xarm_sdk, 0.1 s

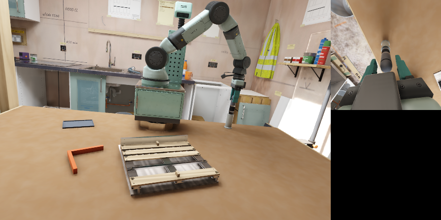R -61 459 945, 1 0 -100, 99 -14 1, 54. Camera 1062 -43 1160, -96 8 -27, 5 99 11
arm.set_servo_cartesian([-61.1, 459.3, 945.3, 179.6, 0.2, 82.0])
arm.set_gripper_position(487)

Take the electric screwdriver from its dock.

arm.set_servo_cartesian([-61.1, 459.3, 923.3, 179.7, 0.1, 82.0])
